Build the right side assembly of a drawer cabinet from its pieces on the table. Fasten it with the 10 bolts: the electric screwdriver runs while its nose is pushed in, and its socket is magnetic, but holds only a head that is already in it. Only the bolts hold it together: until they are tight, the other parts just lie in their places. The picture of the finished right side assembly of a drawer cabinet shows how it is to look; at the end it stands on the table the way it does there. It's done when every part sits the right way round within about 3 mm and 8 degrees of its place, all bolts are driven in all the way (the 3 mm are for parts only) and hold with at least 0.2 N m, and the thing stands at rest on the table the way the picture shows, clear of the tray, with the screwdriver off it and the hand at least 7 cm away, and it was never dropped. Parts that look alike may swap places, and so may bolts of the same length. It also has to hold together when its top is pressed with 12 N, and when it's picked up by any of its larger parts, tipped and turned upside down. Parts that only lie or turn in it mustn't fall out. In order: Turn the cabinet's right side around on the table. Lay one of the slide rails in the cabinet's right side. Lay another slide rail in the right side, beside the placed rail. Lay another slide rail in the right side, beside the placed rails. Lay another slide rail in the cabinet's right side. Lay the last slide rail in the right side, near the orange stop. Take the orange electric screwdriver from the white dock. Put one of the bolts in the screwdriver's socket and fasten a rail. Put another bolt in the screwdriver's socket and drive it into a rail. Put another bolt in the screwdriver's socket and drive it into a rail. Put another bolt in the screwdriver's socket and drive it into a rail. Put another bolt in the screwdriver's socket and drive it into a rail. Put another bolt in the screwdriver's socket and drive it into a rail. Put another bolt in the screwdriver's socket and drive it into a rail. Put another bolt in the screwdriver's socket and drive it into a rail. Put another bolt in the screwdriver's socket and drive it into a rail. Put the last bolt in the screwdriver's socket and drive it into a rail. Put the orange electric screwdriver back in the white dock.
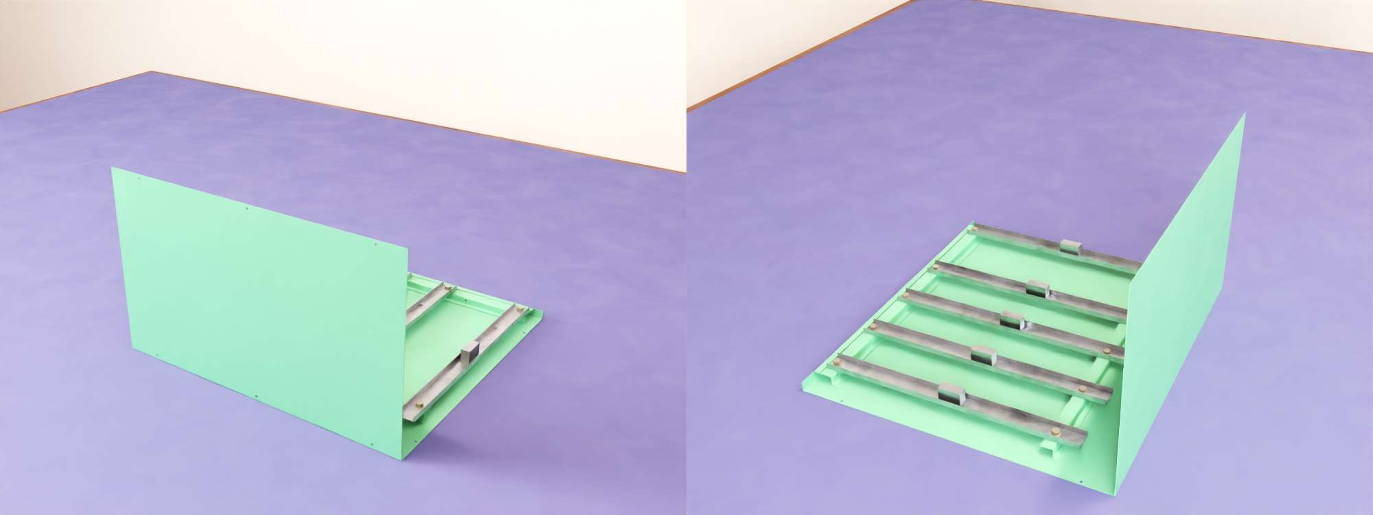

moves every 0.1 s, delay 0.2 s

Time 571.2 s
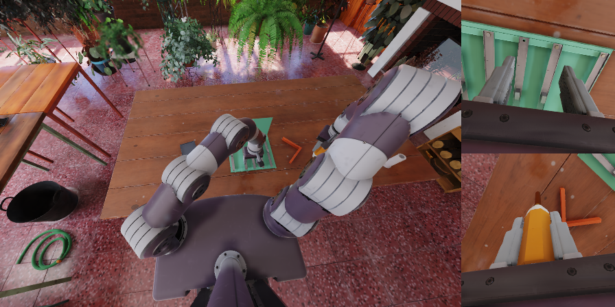C560 R597649338500600500421500561033e565543298 L527696349500600500401500489070e497586315

R464504503500488500500 L467482498
R455508505501485500500 L455487497
R450511506500483500500 L448491496
R449512506500483501500 L446493496
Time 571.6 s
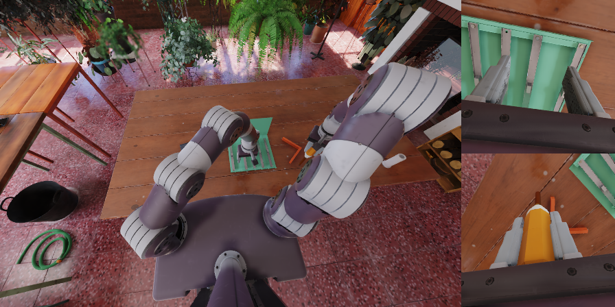C560 R583651340500600500412500548033e559542299 L514690349500600500401500489070e490576315

R449513505501483501500 L446494497
R450513505501483501500 L447494497
R450513504501482501500 L447493496
R450514504500482501500 L448492496500499501500
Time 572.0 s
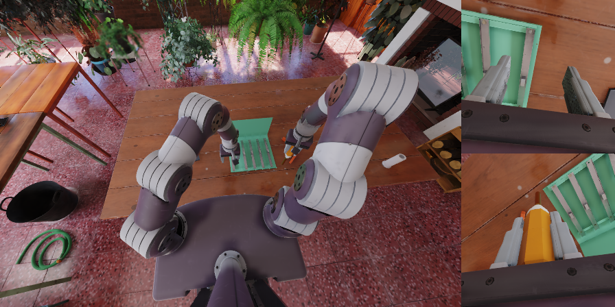C560 R563658342501600501403500525033e551544302 L492688348501600500401501489070e477569317

R450513504500483500500 L448493496
R452513505501484500500 L448494497
R460512504501486501500 L447494496
R469510503500489501500 L447493496
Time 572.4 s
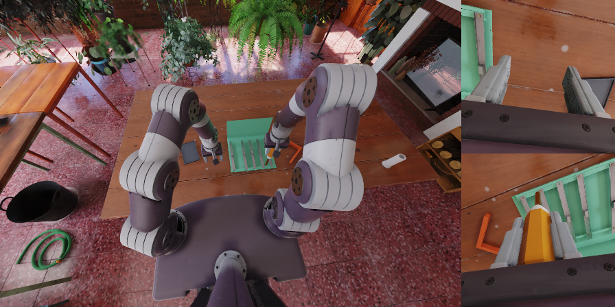C560 R540665345501600501400501497032e542547308 L468685346501600500401501488070e464564318

R480509502500493501500 L447493497
R490509500 L449493497
R497505499 L455494497
L463496496
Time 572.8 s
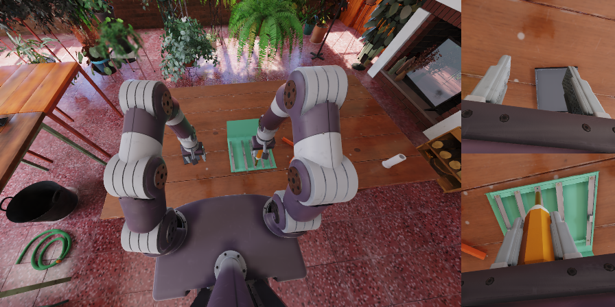C560 R534669346500600501401500489033e538550312 L449682345501600500401501488070e449561317

L478497497
R500498499
hold
hold
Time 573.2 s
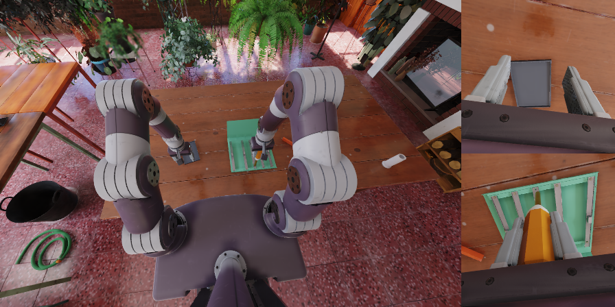C560 R533670346500600501401500489033e538551312 L439681344500600500401500488070e442560316

hold
hold
hold
hold
hold
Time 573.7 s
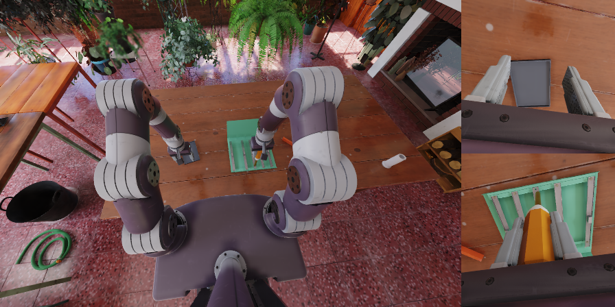C560 R533670346500600501401500489033e537551312 L439681344500600500401500488070e442560316

hold
hold
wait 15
R502501498
R504504496
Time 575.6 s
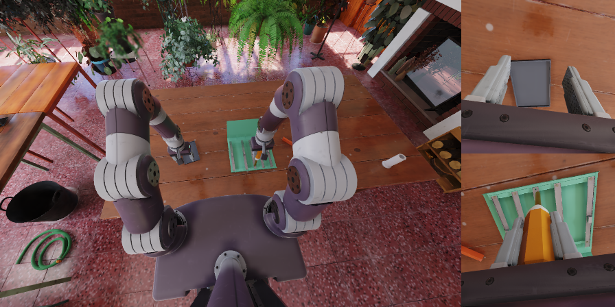C560 R533670346500600501401500489033e537551312 L439681344500600500401500488070e442560316

R504505496
R502505497
R501504499
R501503499
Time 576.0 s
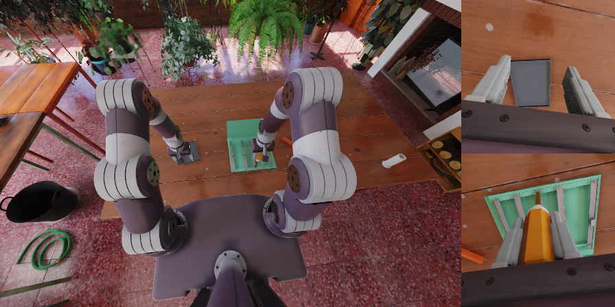C560 R535672345500600501401500489033e538552314 L439681344500600500401500488070e442560316

R500502499
R500502499
hold
hold
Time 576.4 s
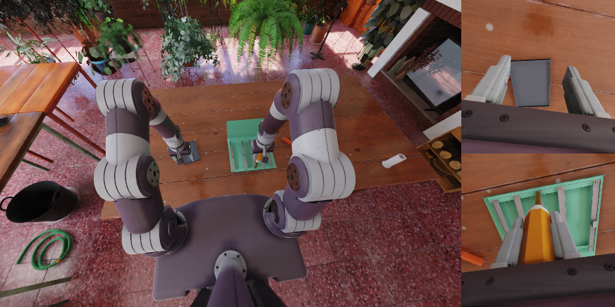C560 R535674345500600501401500489033e538553315 L439681344500600500401500488070e442560316

R500499498
hold
hold
hold
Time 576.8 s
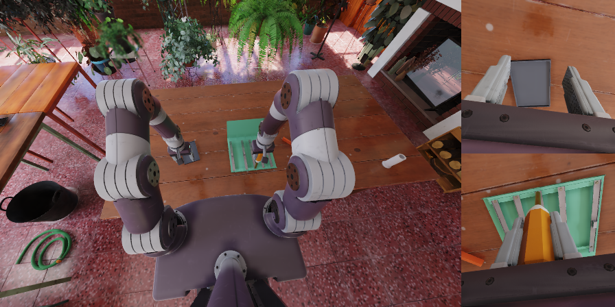C560 R535675345500600501401500489033e538554315 L439681344500600500401500488070e442560316

hold
hold
hold
hold
hold
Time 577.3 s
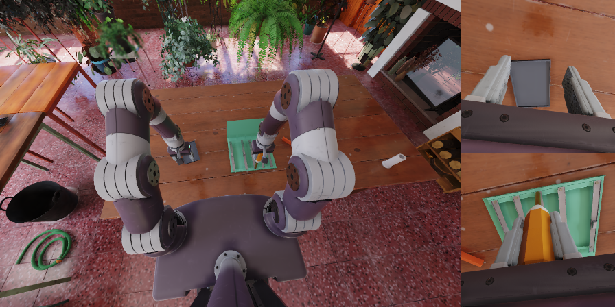C560 R535675345500600501401500489033e538554315 L439681344500600500401500488070e442560316

hold
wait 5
R500499499
R500500500
R500501501
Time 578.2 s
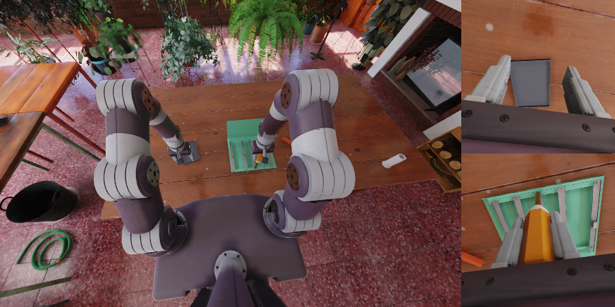C560 R535675345500600501401500489033e538554315 L439681344500600500401500488070e442560316

R500502501
R500503500
hold
R500501499
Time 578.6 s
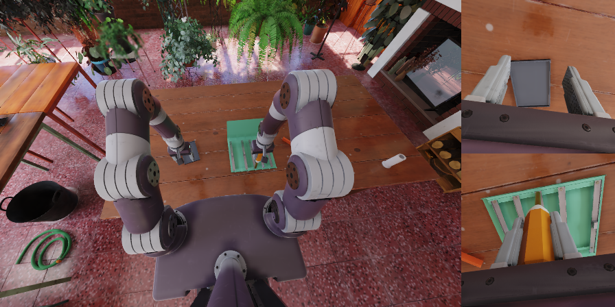C560 R535676345500600501401500489033e538554316 L439681344500600500401500488070e442560317

hold
hold
R500502499
hold
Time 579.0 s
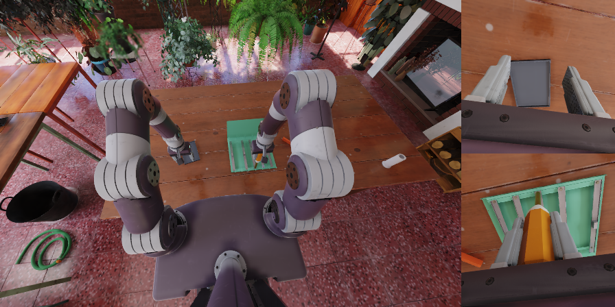C560 R535676345500600501401500489033e538554316 L439681344500600500401500488070e442560317

hold
hold
hold
R500502499
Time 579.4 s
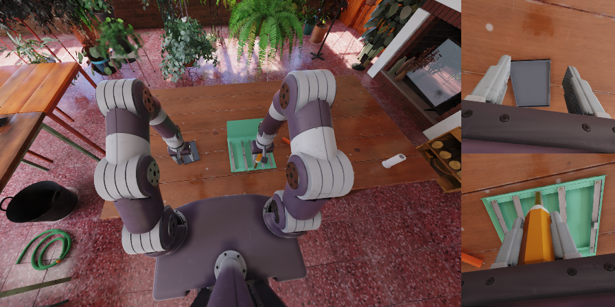C560 R535676345500600501401500489033e538555316 L439681344500600500401500488070e442560317

hold
hold
hold
hold
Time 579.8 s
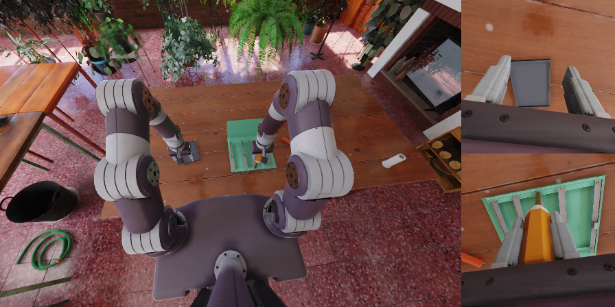C560 R535676345500600501401500489033e538555317 L439681344500600500401500488070e442560317

R500502499
hold
R500502498
hold
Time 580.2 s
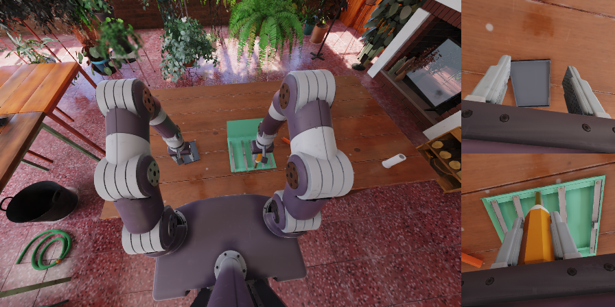C560 R535676345500600501401500489033e538555317 L439681344500600500401500488070e442560317

hold
hold
R501502499
hold
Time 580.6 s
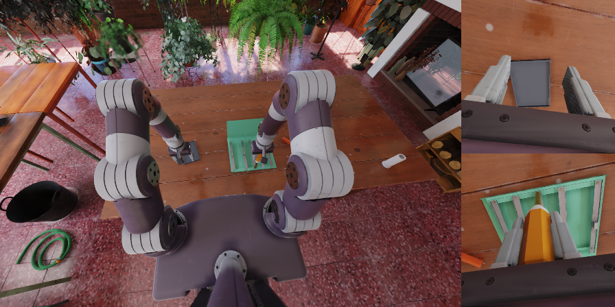C560 R535676345500600501401500489032e538555316 L439681344500600500401500488070e442560317

R501502499
hold
hold
R500502499
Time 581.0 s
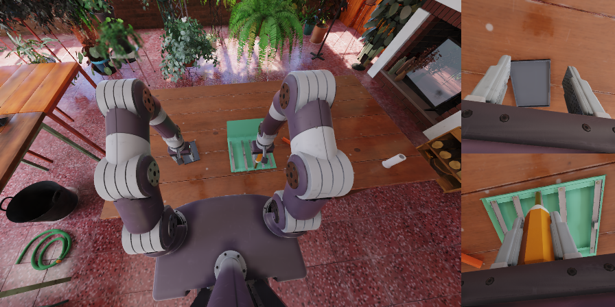C560 R535676345500600501401500489033e538555317 L439681344500600500401500488070e442560317

hold
hold
hold
hold
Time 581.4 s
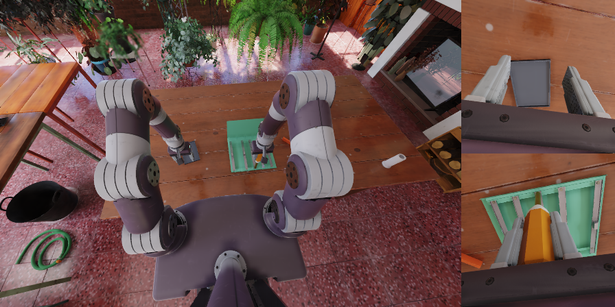C560 R535676345500600501401500489033e538555317 L439681344500600500401500488070e442560317

hold
R500502499
hold
hold
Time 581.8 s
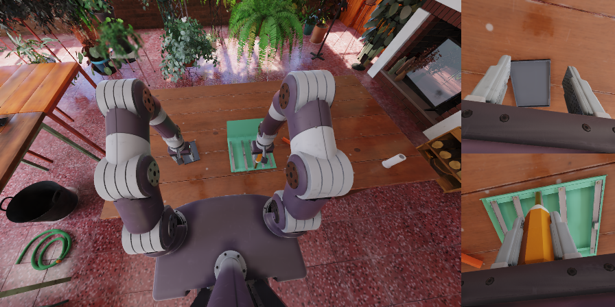C560 R535677345500600501401500489032e538555317 L439681344500600500401500488070e442560317

hold
hold
R501502499
hold
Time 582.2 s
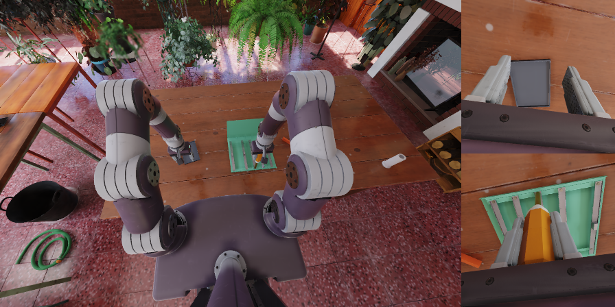C560 R535677345500600501401500488033e538555317 L439681344500600500401500488070e442560317

hold
R500502499
hold
hold
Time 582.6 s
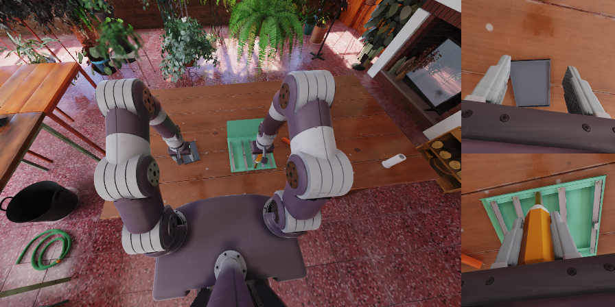C560 R535677345500600501401500489033e538555317 L439681344500600500401500488070e442560317

hold
hold
hold
hold
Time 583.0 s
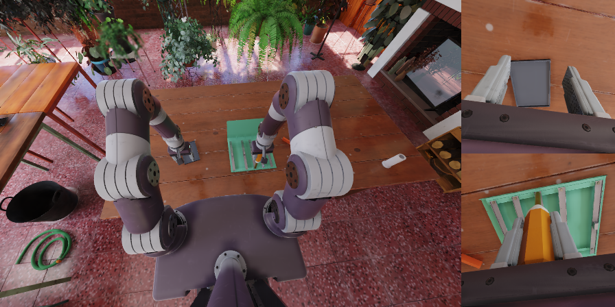C560 R535677345500600501401500489033e538555317 L439681344500600500401500488070e442560317

hold
hold
hold
hold
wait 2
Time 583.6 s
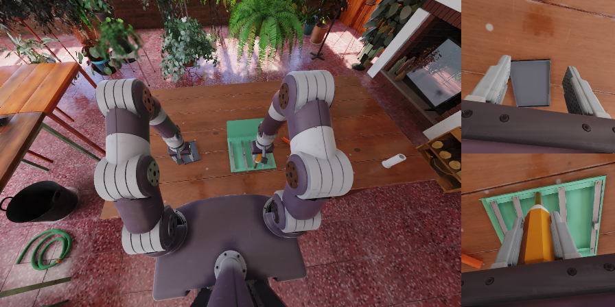C560 R535677345500600501401500489033e538555317 L439681344500600500401500488070e442560317

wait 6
R501501499
R500499499
R502498499500500501500
R504499500500499503500
R507501500500500505500
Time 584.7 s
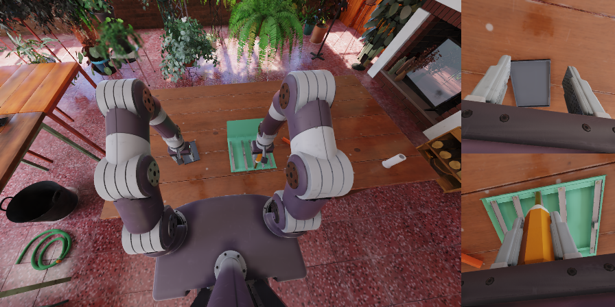C560 R535676345499600501401499489033e538555316 L439681344500600500401500488070e442560317

R509501500499500507500
R510501500499500508500
R510502500499500508500
R511502500499500507500
